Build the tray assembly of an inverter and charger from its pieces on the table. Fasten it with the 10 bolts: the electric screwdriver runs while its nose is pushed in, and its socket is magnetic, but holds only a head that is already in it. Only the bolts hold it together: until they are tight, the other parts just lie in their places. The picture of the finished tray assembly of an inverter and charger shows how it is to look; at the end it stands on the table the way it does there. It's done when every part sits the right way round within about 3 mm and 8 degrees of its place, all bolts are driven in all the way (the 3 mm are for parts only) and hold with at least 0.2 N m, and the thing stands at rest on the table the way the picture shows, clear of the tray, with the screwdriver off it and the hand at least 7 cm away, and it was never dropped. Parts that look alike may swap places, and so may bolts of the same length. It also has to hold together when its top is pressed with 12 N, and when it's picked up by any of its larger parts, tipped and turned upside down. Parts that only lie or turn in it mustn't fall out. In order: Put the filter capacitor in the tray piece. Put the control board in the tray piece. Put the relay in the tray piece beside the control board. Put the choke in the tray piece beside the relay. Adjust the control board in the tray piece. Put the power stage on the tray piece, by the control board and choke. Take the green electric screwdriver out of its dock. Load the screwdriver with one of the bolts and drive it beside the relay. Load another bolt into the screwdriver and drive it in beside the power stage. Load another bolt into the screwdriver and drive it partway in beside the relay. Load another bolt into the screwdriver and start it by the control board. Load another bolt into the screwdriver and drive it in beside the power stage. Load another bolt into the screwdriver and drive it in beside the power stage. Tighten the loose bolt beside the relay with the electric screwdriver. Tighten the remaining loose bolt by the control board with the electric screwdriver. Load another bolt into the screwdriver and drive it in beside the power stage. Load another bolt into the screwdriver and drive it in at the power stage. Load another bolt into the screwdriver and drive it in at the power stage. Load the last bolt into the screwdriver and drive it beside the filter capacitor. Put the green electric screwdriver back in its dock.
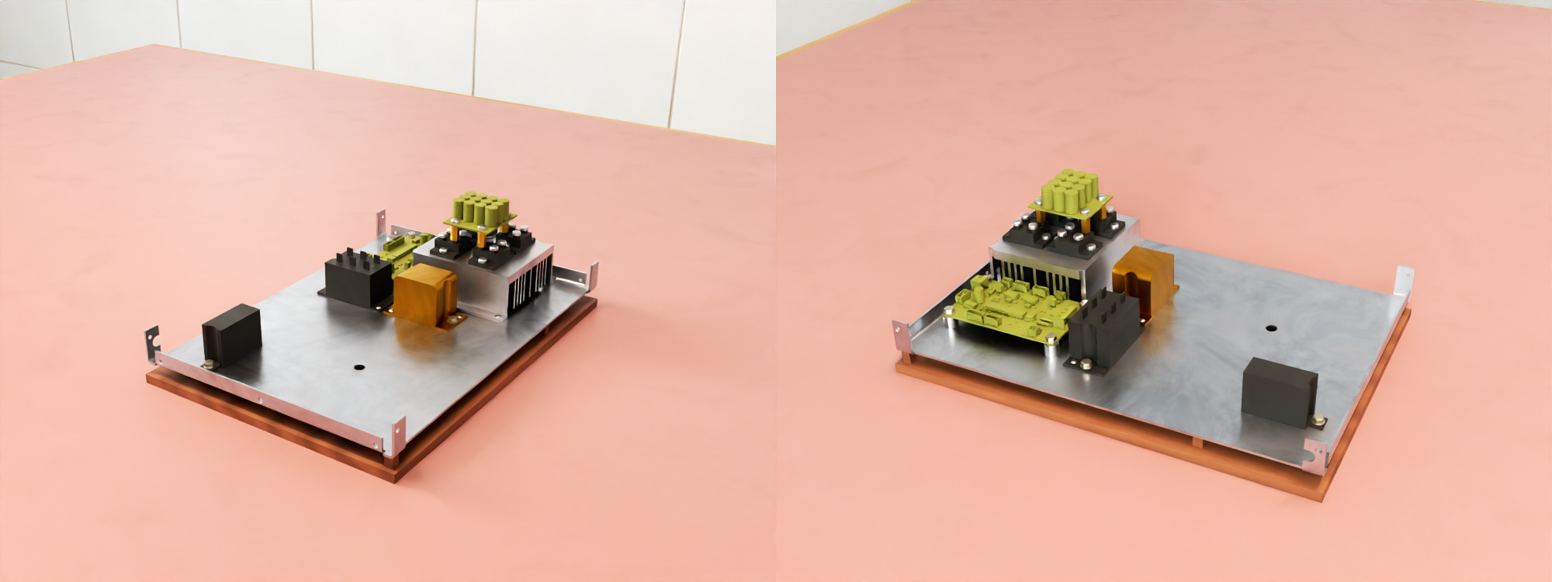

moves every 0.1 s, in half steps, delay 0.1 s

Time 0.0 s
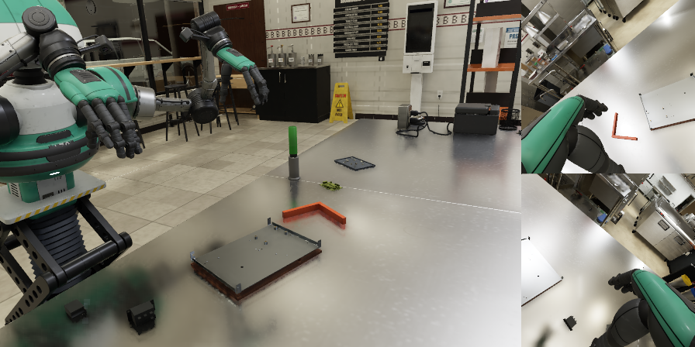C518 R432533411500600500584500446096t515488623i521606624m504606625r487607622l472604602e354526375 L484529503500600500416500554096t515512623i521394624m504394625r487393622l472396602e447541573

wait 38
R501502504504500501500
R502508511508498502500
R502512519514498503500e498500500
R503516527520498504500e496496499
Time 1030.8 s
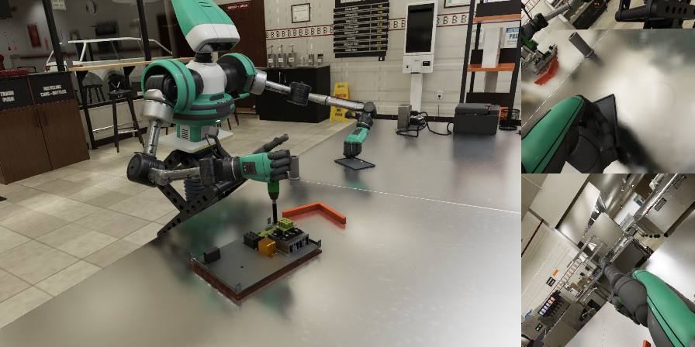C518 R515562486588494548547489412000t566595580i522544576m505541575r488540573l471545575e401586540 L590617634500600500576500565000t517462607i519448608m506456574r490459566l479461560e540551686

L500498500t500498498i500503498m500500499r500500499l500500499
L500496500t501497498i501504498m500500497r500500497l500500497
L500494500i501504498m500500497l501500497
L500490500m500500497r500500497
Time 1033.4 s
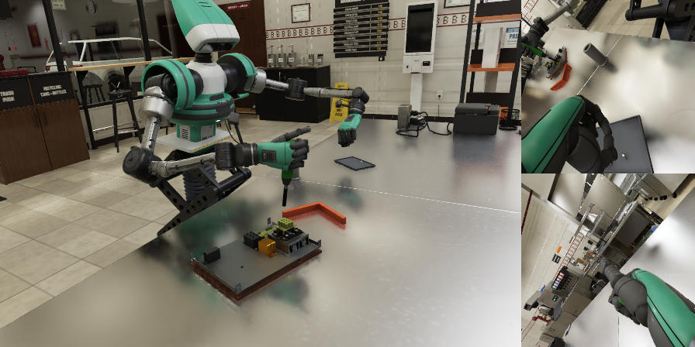C518 R529559504573494568568512428000t566595580i522544576m505541575r488540573l471545575e404577529 L581599623513599493572496569000t518462606i520449608m506455565r490458558l479459553e538547700

R561508582521472517500 L444472434488494487500
R561510582519472516500 L444478434488494487500
R563514582519472516500 L442486433488494487500
R563518584519472516500e564498495 L441488431487494485500
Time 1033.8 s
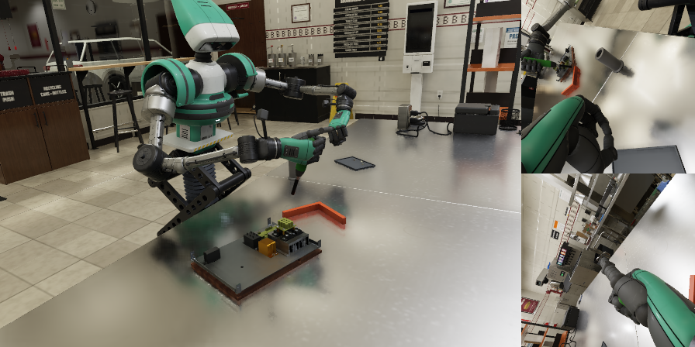C518 R542561524557489582580532449000t566595580i522544576m505541575r488540573l471545575e415576527 L568594607524596486568494573000t518462606i520449608m506455565r490458558l479459553e537547702

R561520584519472516500 L441492431487494485500
R555524581519474516500 L441494431486494487500e504506489
R548526575520474514500 L441494429486494487500
R534528564516478513500 L439498428486494487500
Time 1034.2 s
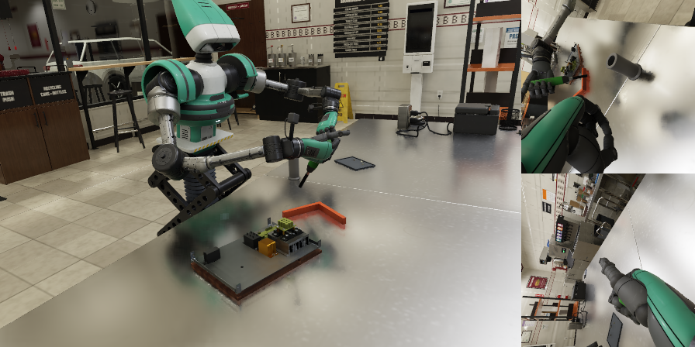C518 R552567540541481589584546471000t566595580i522544576m505541575r488540573l471545575e429577529 L557593591535591479564494577000t518462606i520449608m506455565r490458558l479459553e538548699

R517526548510484510500 L439502430486494487500
R502520529505490507500 L437506430486496487500
R495514515 L437508430486496487500
R493504507500498502500 L439512428489494485500
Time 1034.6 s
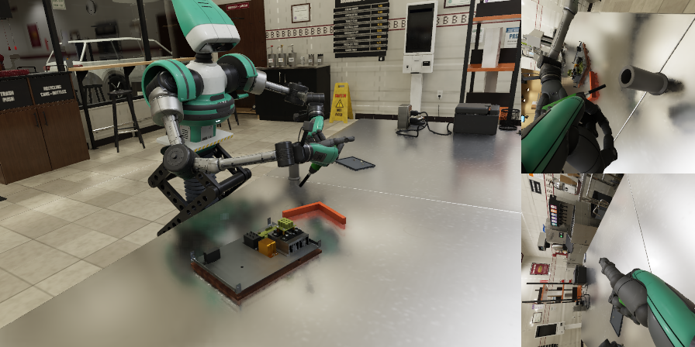C518 R553571546536479591584550478000t566595580i522544576m505541575r488540573l471545575e433578532 L546594578543586473561495579000t518462606i520449608m506455565r490458558l479459553e538553692

L441514429487494485500
R498498500 L443518431486496487500
L442524435486496487500
L443530439487494485500
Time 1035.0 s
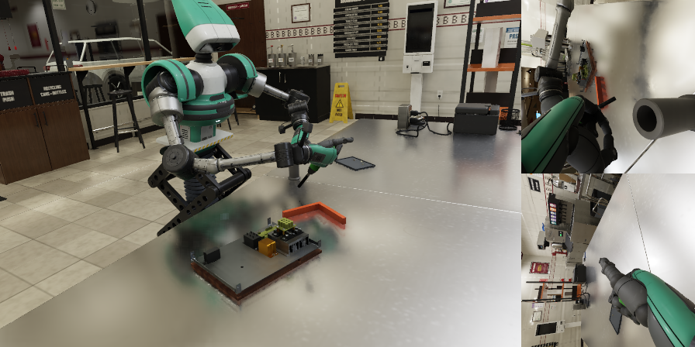C518 R553571546536479591584551478000t566595580i522544576m505541575r488540573l471545575e433578532 L535598563552579468557496582000t518462606i520449608m506455565r490458558l479459553e536561680

L446538442485494485500
L452548445486496487500
R500498502500500500500 L459560453486496487500
L470560465488496489500
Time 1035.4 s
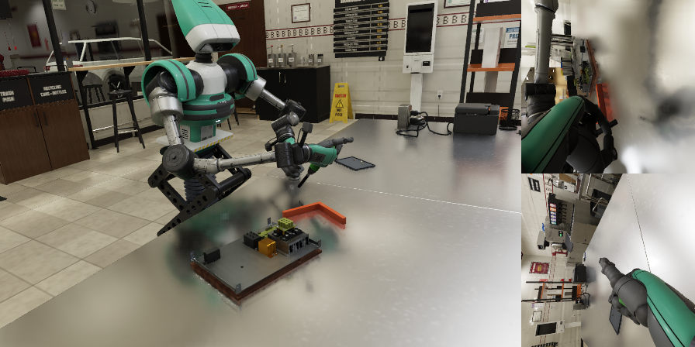C518 R553571546536479591584550478000t566595580i522544576m505541575r488540573l471545575e433578532 L524609550561569462553499585000t518462606i520449608m506455565r490458558l479459553e529573670

L478556477491498492500
R500498500 L488540487495498493500
L497526495
L502512500
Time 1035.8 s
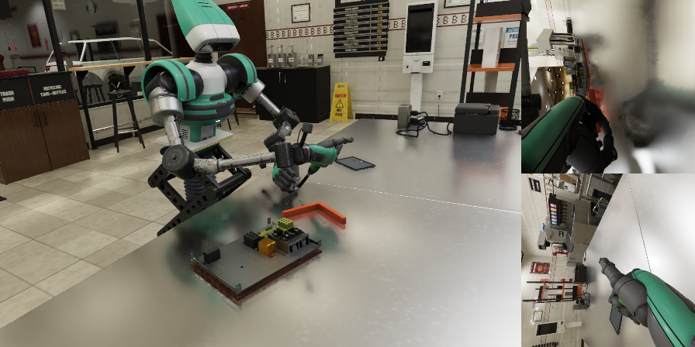C518 R553571546536479591584550478000t566595580i522544576m505541575r488540573l471545575e433578532 L523616547564566461552500585000t518462606i520449608m506455565r490458558l479459553e523579668

L502506502
hold
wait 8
R498500502
R497504504
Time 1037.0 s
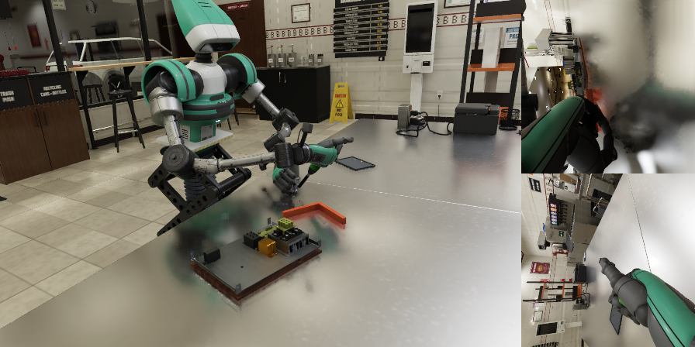C518 R552571546536479591584550478000t566595580i522544576m505541575r488540573l471545575e433578532 L523616547564566461552500585000t518462606i520449608m506455565r490458558l479459553e523579668

R495506503
R495506503
R496506501
R496508501
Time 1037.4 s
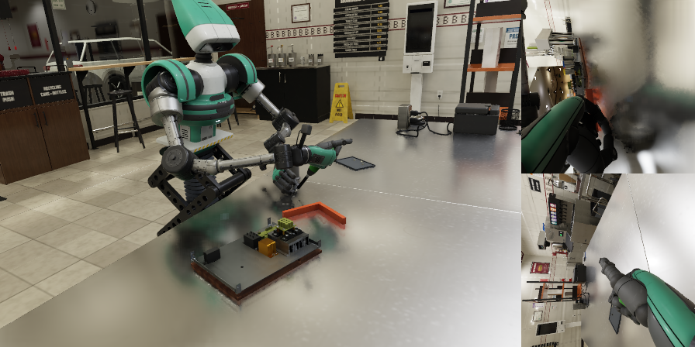C518 R552573547536479591584550478000t566595580i522544576m505541575r488540573l471545575e432579532 L523616547564566461552500585000t518462606i520449608m506455565r490458558l479459553e523579668

R495508503
R493506505
R492506509
R492508511
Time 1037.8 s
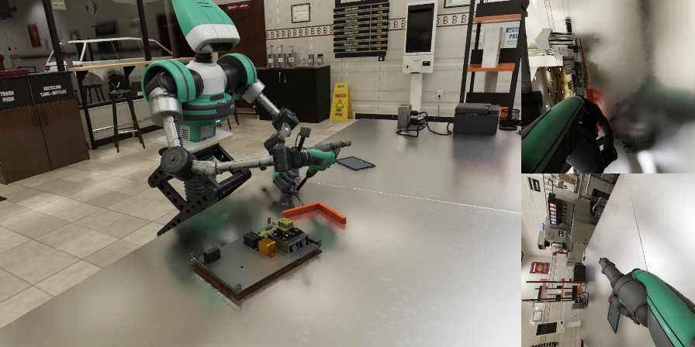C518 R550574547536479591584550478000t566595580i522544576m505541575r488540573l471545575e430580533 L523616547564566461552500585000t518462606i520449608m506455565r490458558l479459553e523579668

R491510513
R492512511
R492510509
hold
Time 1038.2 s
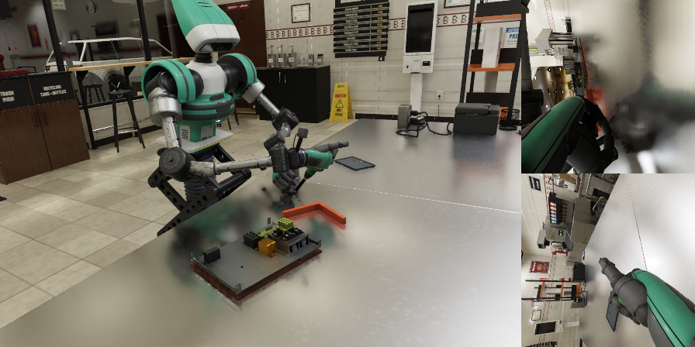C518 R549575549536480591584550478000t566595580i522544576m505541575r488540573l471545575e429580533 L522616547564566461552500585000t518462606i520449608m506455565r490458558l479459553e523579668

R497510504
Lt499497499
R500508502
R500510500
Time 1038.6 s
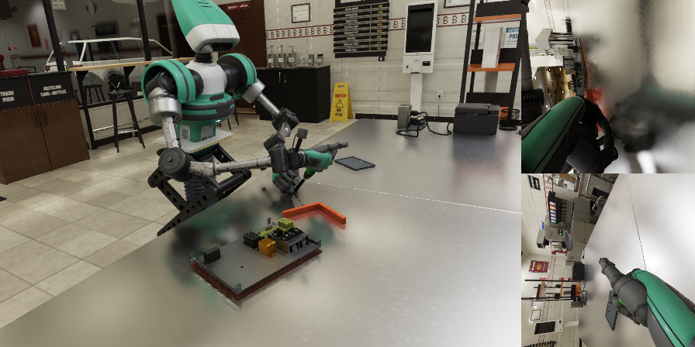C518 R549576549536480591584550478000t566595580i522544576m505541575r488540573l471545575e429580533 L522616547564566461552500585000t518462606i520450607m506455565r490458558l479459553e523579668

hold
R497506504
hold
R497506504
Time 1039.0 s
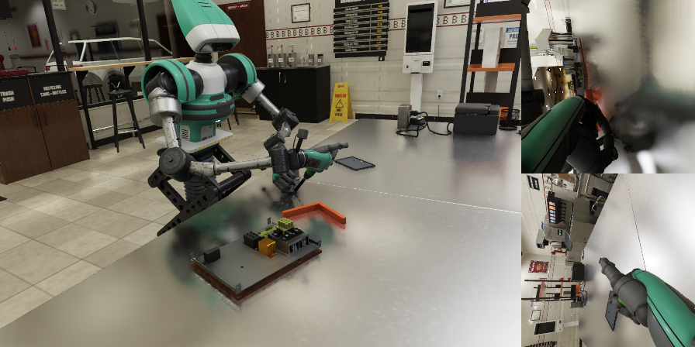C518 R549576549536480591584550478000t566595580i522544576m505541575r488540573l471545575e429580533 L522616547564566461552500585000t518462606i520450607m506455565r490458558l479459553e523579668

hold
R498506502
R500502498 L502500498
R506496493
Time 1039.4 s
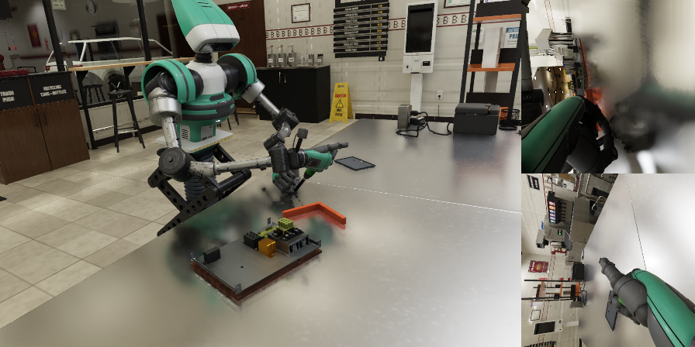C518 R549576549536480591584550478000t566595580i522544576m505541575r488540573l471545575e429580533 L522616547564566461552500585000t518462606i520450607m506455565r490458558l479459553e523579668

R508492491
R506490489
R506486491
R507484493
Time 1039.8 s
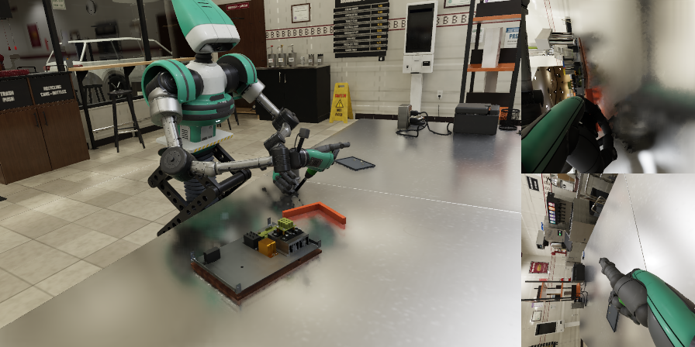C518 R551574547536479591583551478000t566595580i522544576m505541575r488540573l471545575e431580533 L523616547564566461552500585000t517462606i520450608m506455565r490458558l479459553e523579668

R509482494 L498500502
R511484494e510486492 Lt501497498
R507488495 Lt501497499
L500500500
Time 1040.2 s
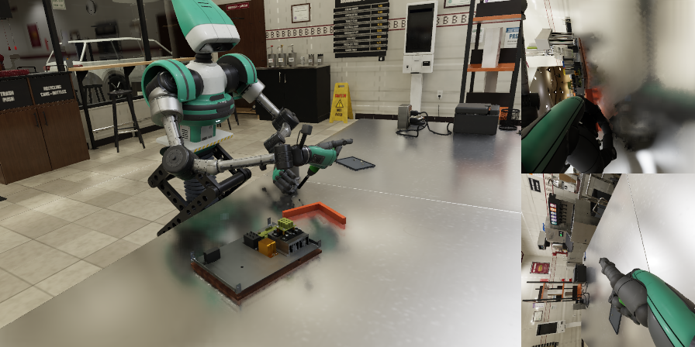C518 R553571546536479591584550478000t566595580i522544576m505541574r488540573l471545575e433578532 L523616547564566461552500585000t517461606i520451607m506455565r490458558l479459553e523579668

R500498500
hold
hold
hold
hold
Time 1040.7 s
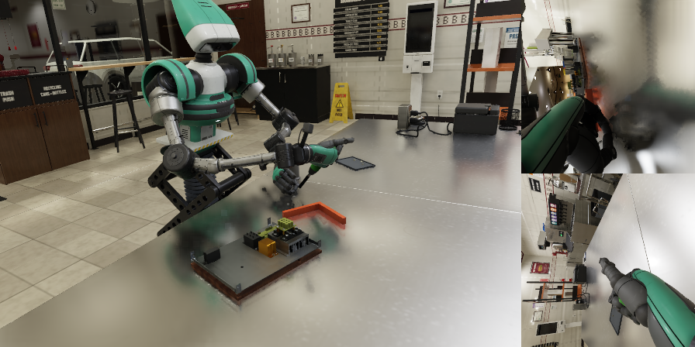C518 R553571546536479591584550478000t566595580i522544576m505541575r488540573l471545575e433578532 L523616547564566461552500585000t517461606i520451607m506455565r490458558l479459553e523579668

hold
hold
hold
hold
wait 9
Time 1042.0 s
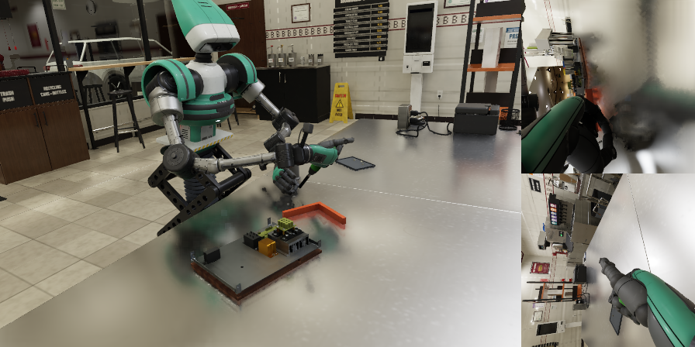C518 R553571546536479591584550478000t566595580i522544576m505541574r488540573l471545575e433578532 L523616547564566461552500585000t517460606i520451607m506455565r490458558l479459553e523579668

hold
hold
hold
hold
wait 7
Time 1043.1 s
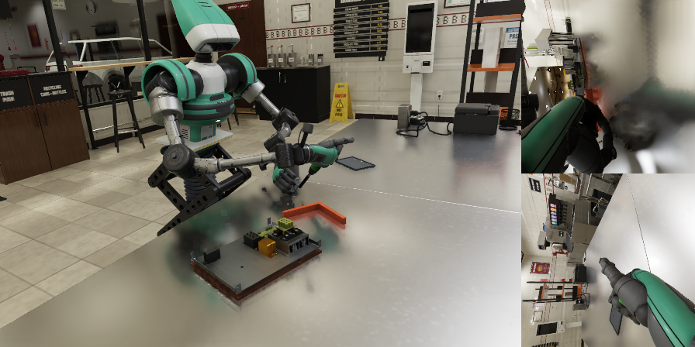C518 R553571546536479591584550478000t566595580i522544576m505541575r488540573l471545575e433578532 L523616547564566461552500585000t517460606i520451607m506455565r490458558l479459553e523579668

hold
hold
hold
hold
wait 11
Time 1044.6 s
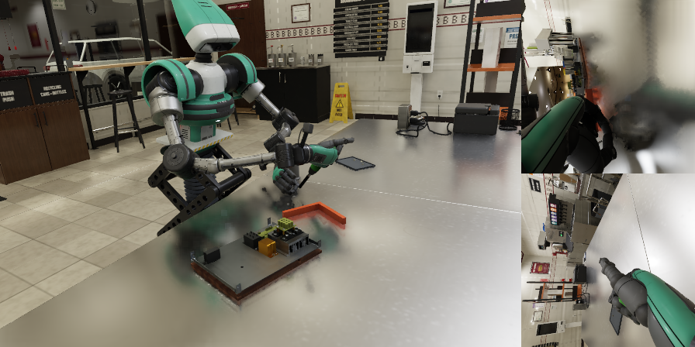C518 R553571546536479591584550478000t566595580i522544576m505541574r488540573l471545575e433578532 L523616547564566461552500585000t517460606i520451607m506455565r490458558l479459553e523579668

hold
hold
hold
hold
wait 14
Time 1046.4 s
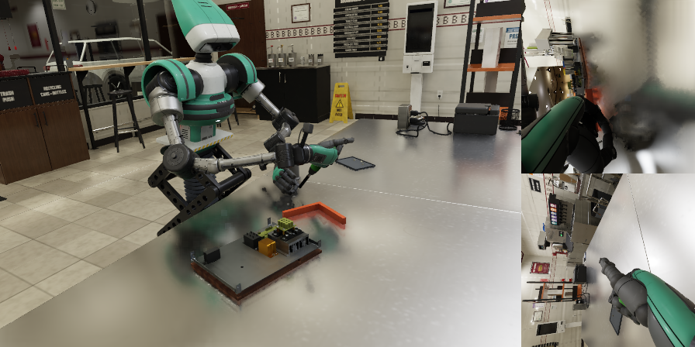C518 R553571546536479591584550478000t566595580i522544576m505541574r488540573l471545575e433578532 L523616547564566461552500585000t517460606i520451607m506455565r490458558l479459553e523579668

hold
hold
hold
hold
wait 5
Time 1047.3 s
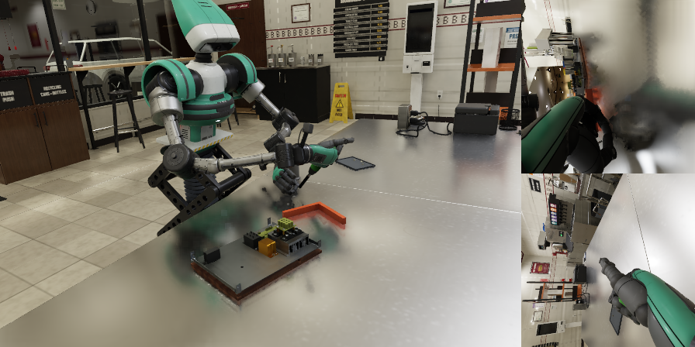C518 R553571546536479591584550478000t566595580i522544576m505541574r488540573l471545575e433578532 L523616547564566461552500585000t517460606i520451607m506455565r490458558l479459553e523579668

hold
hold
hold
hold
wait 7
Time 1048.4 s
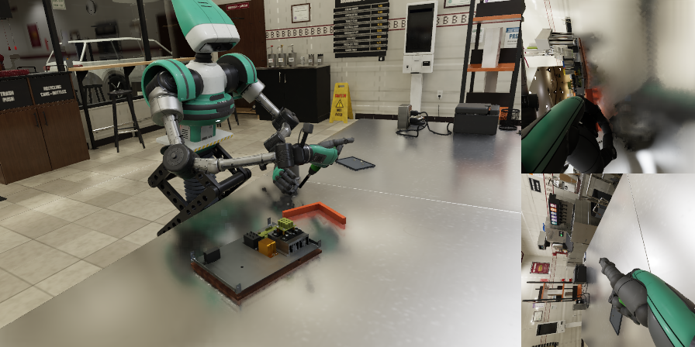C518 R553571546536479591584550478000t566595580i522544576m505541574r488540573l471545575e433578532 L523616547564566461552500585000t517460606i520451607m506455565r490458558l479459553e523579668

hold
hold
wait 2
R500494498 L498496502i500501499m500501501
R503490496 L497488504i500499500m500501504r500501503l501501503
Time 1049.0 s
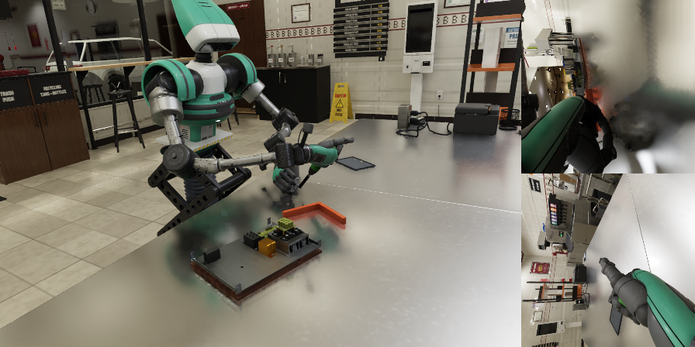C518 R553571546536479591584550478000t566595580i522544576m505541574r488540573l471545575e433578532 L523616547564566461552500585000t517460606i520451607m506456565r490458558l479459553e523579668

R500478490498504500500 L498470510499498504500t500503500i499492500m500500505r500501504l500501503
R495468483495506497500 L505450517498494510500t500501501i499494501m500500505
R484458466491512496500 L519436528497490516500t500505501i499493501m500499504r500500502l500500502
R473450452487516493500 L535428540496486520500m500500502r500500502e532470535
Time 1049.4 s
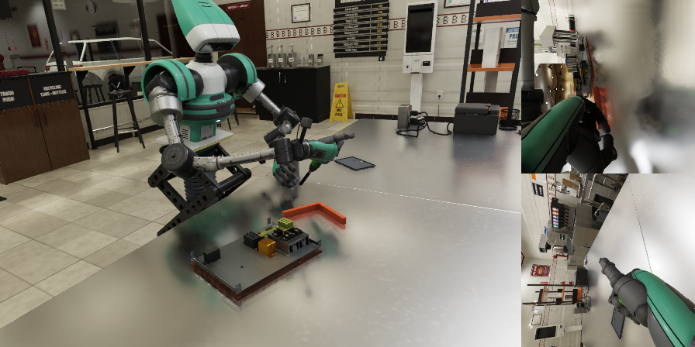C518 R552564540541482589583547471000t566595580i522544576m505541574r488540573l471545575e431576529 L525606552560570463548506588000t517463607i519443608m506456572r490459563l478460557e525577671

R460452435486518491500 L551432549497482524500m500500502r500500502l500500502
R454460425484520491500 L561442559498480528500t500500499i499500500r500500502l500500502
R449468418484520491500 L570454565498478528500t500501500i500499500r500500502
R447470418486520489500e448486485 L574466570498478528500i500499500m500500501
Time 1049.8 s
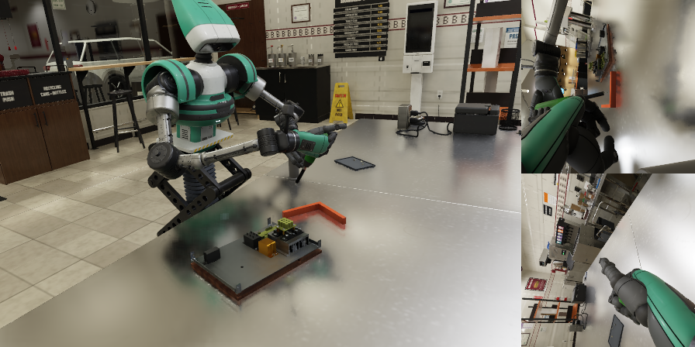C518 R544557526551487585582538456000t566595580i522544576m505541574r488540573l471545575e421574525 L535595563552579468535514593001t518465606i518441608m506456573r490459565l478460559e531569683

R448476416486520489500 L577476573499478526500
R448482416484520489500 L581480575499478526500l501501501
R446486416484520491500 L581486575501478525500t500501500
R444484413486520491500 L581490574501476525500
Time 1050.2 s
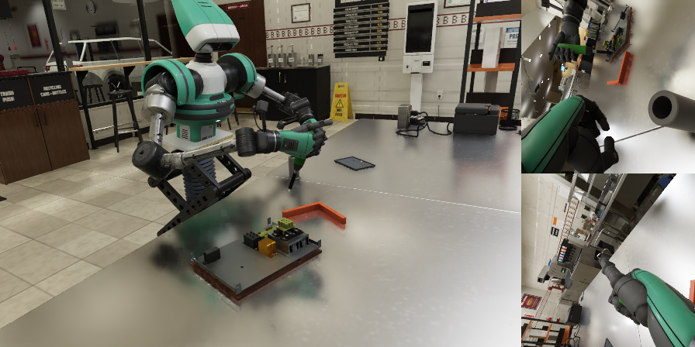C518 R532553505564492577576524439000t566595580i522544576m505541574r488540573l471545575e411572523 L553591581539589476514520597003t517466607i518440608m506456574r490459566l479461560e532561698

R445486411486520491500 L581492574501476525500
R446492414484520489500 L581492575503476523500
R445496418484520489500e478504506 L581494575505476524500i500499500
R445498418484520489500 L583500574505474524500
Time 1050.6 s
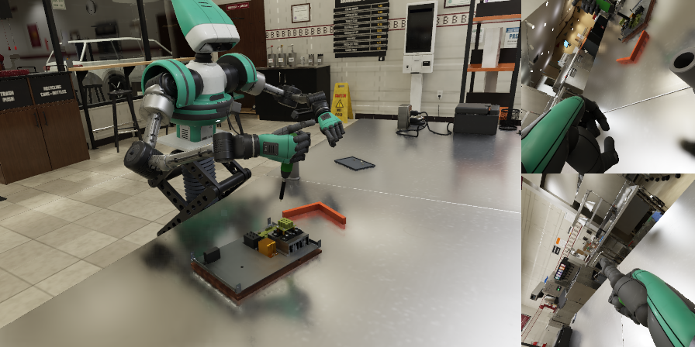C518 R521552487574494567567511427000t566595580i522544576m505541574r488540573l471545575e406573524 L569591597527595483493519598003t517466606i518440608m506456574r490459566l479461560e531554708

R445500418484522489500 L583504572506474522500
R445502419484524489500 L583504572506474522500
R449508428484524489500 L581510572508472522500
R453510438484522491500 L579516571510470522500
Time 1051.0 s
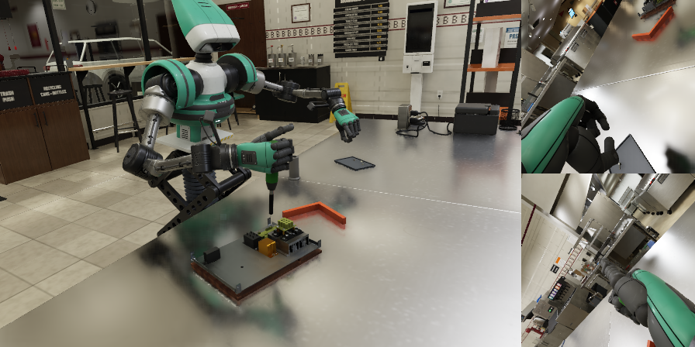C518 R512552471583494556556498417000t566595580i522544576m505541574r488540573l471545575e404575527 L584592611515598490474514596004t517466607i518439608m506456574r490459566l479461560e530550712

R464512454486518491500 L570524565510472520500
R475510471489514494500 L562530555511474518500e508496491
R486508487495508497500 L547530540509478514500
L530524524506484509500
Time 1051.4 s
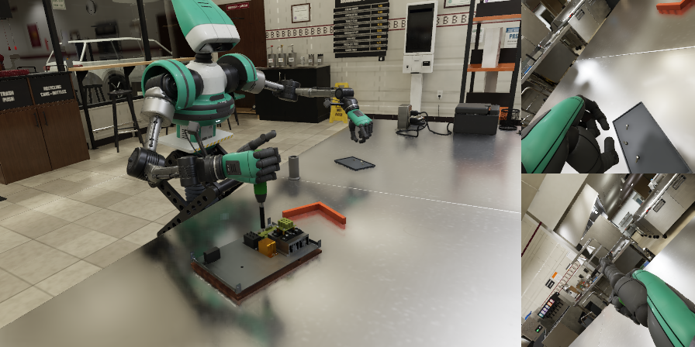C518 R507555464588494548547489412000t566595580i522544576m505541574r488540573l471545575e405579529 L596598623502600498456503590004t517466607i518439608m506456574r490459566l479461560e532550710

L514514513503492505500
L505508505
hold
R500498500
